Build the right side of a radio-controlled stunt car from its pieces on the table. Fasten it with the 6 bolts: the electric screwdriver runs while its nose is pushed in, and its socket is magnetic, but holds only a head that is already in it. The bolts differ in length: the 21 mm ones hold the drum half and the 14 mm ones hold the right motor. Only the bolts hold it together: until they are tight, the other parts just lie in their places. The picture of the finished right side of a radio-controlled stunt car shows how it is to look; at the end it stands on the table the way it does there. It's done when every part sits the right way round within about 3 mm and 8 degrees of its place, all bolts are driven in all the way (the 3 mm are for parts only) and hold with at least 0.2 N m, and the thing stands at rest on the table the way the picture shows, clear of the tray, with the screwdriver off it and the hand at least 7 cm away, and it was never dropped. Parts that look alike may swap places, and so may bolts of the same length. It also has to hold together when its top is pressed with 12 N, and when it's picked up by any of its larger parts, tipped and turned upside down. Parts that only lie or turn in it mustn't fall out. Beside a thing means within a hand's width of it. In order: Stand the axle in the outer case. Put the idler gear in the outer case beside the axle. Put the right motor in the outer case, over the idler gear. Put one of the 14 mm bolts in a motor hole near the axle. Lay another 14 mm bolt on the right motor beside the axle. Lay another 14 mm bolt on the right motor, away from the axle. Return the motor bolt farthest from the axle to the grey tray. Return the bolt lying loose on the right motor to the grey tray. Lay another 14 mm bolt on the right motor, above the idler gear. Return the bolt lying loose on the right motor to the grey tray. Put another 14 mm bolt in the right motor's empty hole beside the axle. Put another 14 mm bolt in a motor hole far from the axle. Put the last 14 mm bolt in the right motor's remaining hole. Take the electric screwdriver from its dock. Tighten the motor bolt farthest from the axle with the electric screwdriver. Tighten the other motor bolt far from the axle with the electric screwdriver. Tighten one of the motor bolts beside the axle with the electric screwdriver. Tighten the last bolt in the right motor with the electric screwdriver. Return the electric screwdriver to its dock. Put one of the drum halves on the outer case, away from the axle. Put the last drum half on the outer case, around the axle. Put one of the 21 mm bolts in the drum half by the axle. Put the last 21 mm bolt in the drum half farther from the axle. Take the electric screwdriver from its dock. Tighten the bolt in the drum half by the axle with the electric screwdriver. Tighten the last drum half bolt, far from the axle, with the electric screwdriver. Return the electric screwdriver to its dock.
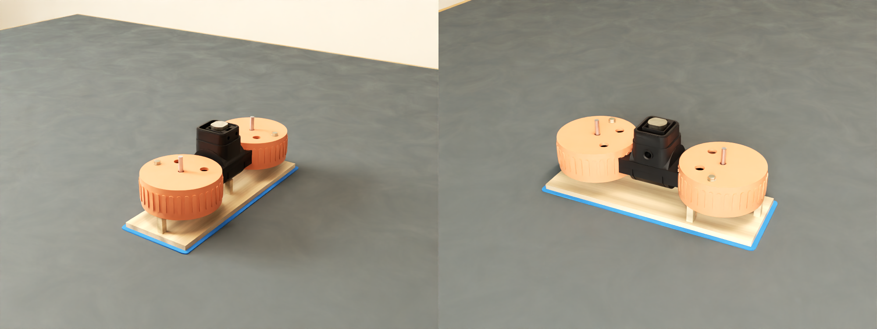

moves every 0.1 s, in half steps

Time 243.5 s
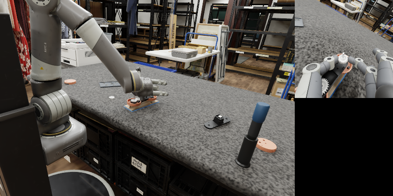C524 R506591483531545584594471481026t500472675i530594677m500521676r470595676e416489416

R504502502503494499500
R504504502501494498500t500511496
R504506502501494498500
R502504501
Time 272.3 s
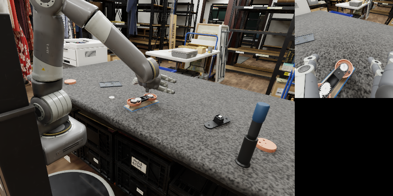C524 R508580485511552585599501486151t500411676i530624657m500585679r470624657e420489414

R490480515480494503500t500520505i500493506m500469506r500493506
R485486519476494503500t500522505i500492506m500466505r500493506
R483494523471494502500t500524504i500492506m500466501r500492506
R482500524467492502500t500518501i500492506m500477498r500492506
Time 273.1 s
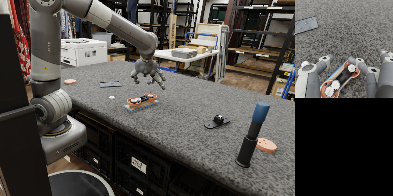C524 R500580494500584554600502497035t500461676i530605671m500519673r470605671e414488418

R473506524466490500500t500523491i500492505m500486493r500492505
R468510521469488499500t500513494i500491504m500493496r500493504
R455514519470484497500t500492496i500517489m500519491r500516489
R445518518471480498500t500495487m500518492
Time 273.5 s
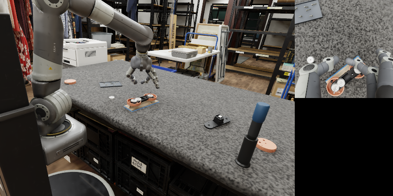C524 R491583498497595533600501507026t500471669i530608670m500520665r470608670e417489419

R431522517474478497500t500494488m500515493
R424526513477474496500t500498491i500512490r500512490
R416526504480470496500t500500495r500509493
R417528493480470496500t500499499i500506495
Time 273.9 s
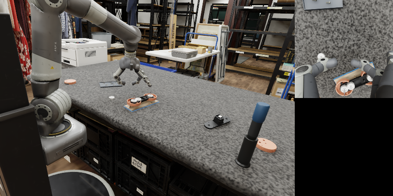C524 R474589499496599515596500527036t500470656i530623658m500529660r470624658e414489421

R418528483482472495500t500498502
R424528477484476496500
R436528472487480495500
R447528471489484496500e448502503
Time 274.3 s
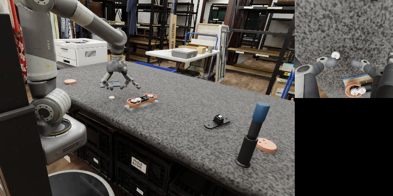C524 R458595494499600504590500544038t500468658i530625657m500530660r470625657e402488421

R461524476492488498500
R474520481496492500500
R486514488497496501500
R493508496
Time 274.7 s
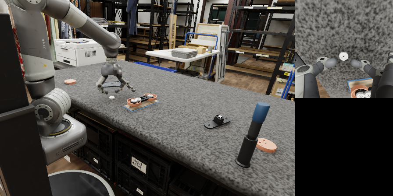C524 R453599490499600500588500548038t500468658i530625657m500530660r470625657e396489422

hold
R500502500
hold
hold
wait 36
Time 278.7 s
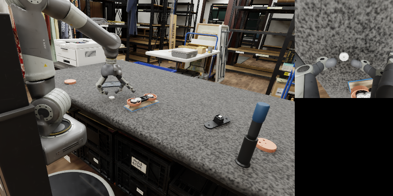C524 R453599490499600500588501548038t500468658i530625657m500530660r470625657e396489422

R498504499
R499510497
R501516498
R503520499
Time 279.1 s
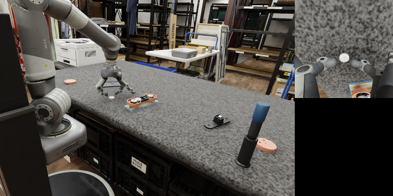C524 R453602490499600500588501548038t500468658i530625657m500530660r470625657e397489422

R503522499
R501520498
R500516500
R500512500
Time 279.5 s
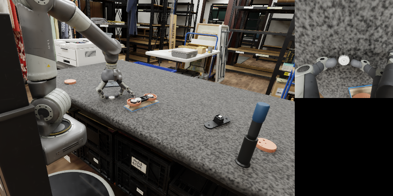C524 R453606490499600500588501548038t500468658i530625657m500530660r470625657e401488422

hold
R500502500
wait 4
Rt500503500m500497501
Rt500504499i500498502m500495499r500498501
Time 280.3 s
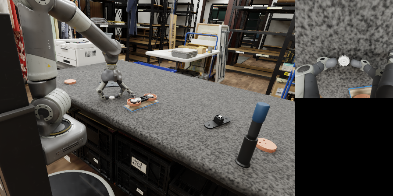C524 R454607490499600500588501548036t500469658i530625657m500528660r470625657e402488422

Rt500508497i500493506m500489496r500495505
Rt500510496i500493506m500486494r500493506
Rt500510496i500492506m500487494r500492506
Rt500507498i500492506m500491497r500492506
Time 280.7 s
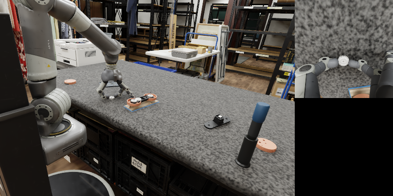C524 R454607490500600500588500548025t500474657i530618662m500522658r470619662e402488422

R498502499t500509497i500492506m500489496r500492506
Rt500510496i500492506m500487495r500492506
Rt500509497i500492506m500488496r500492506
Rt500507498i500492505m500491497r500492505
